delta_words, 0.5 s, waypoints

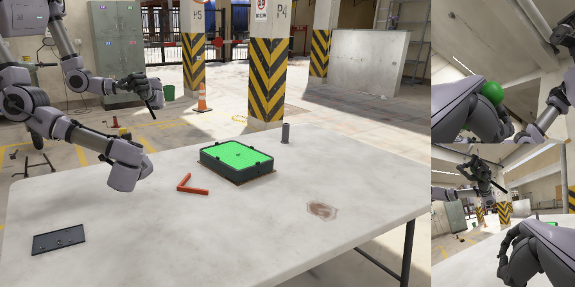R -292 463 954, -49 60 63, 59 -31 75, 0, tips 15 40 108, 21 50 109, 5 44 65, -12 42 58, -27 39 53. L -336 195 1113, -68 -15 -72, -57 73 39, 0, tips 15 -22 123, 19 -28 114, 5 -43 76, -11 -39 75, -27 -36 73. Base. Camera 641, 0 37 93, 100 1 0

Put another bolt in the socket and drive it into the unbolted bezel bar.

R right 52 up 43 away 42 tipaway 9 cw 13 tipleft 15t501502499i500496498m500500500r500500500l500500500 L down 1 near 7 tipaway 1 ccw 1t505482497i499515487m500501496r500499491l500499486 B500500500
